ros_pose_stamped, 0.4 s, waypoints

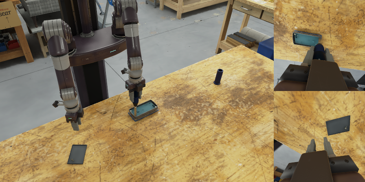R 431 -299 873, 0 1 -100, 80 -60 -1, 30. L 469 32 934, 0 0 -100, 0 -100 0, 37. Base. Camera 1256 -453 1767, -65 41 -65, 53 85 0
right_pose: {position: {x: 0.4309, y: -0.2989, z: 0.8728}, orientation: {x: -0.894, y: -0.448, z: 0.001, w: 0.004}}
right_gripper: {position: 0.0298}
left_pose: {position: {x: 0.4690, y: 0.0318, z: 0.9337}, orientation: {x: 1.000, y: 0.000, z: 0.000, w: 0.001}}
left_gripper: {position: 0.0370}
base: {forward: 0.0000, left: 0.0000, turn_left: 0.000}

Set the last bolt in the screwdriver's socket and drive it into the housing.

right_pose: {position: {x: 0.4310, y: -0.2988, z: 0.8726}, orientation: {x: -0.894, y: -0.448, z: 0.001, w: 0.004}}
left_pose: {position: {x: 0.4681, y: 0.0322, z: 0.9315}, orientation: {x: 1.000, y: 0.000, z: 0.002, w: 0.000}}
left_gripper: {position: 0.0275}
base: {forward: -0.0001, left: -0.0001, turn_left: 0.000}
